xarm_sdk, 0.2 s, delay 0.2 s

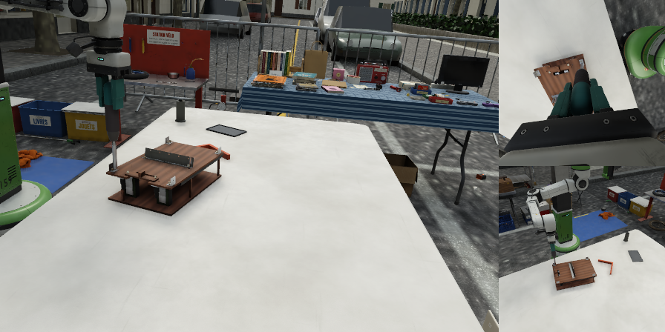R 602 -377 1020, 0 0 -100, -95 30 0, 32. Base. Camera 1051 -1332 1266, -9 93 -36, 99 13 7
arm.set_servo_cartesian([602.4, -376.9, 1019.7, -179.8, 0.1, -107.7])
arm.set_gripper_position(293)
base.move(0.0, 0.0, 0.0)

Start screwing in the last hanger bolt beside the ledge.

arm.set_servo_cartesian([602.4, -376.9, 1027.7, -180.0, 0.0, -107.7])
arm.set_gripper_position(0)
